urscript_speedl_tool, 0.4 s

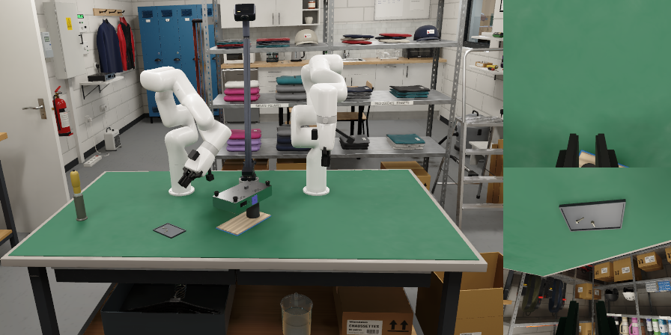R -289 609 1673, -59 64 -49, 66 3 -75, 14. L 271 528 1640, 0 100 0, -26 0 -97, 14. Camera 797, -1 32 95, 100 3 0

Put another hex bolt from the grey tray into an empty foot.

speedl(in_tool([-0.022, -0.023, 0.103, 0.40, 0.37, 0.42]), a=5) # right
rq_move(215) # right
speedl(in_tool([0.000, 0.000, 0.000, 0.00, 0.00, 0.00]), a=5) # left
rq_move(214) # left
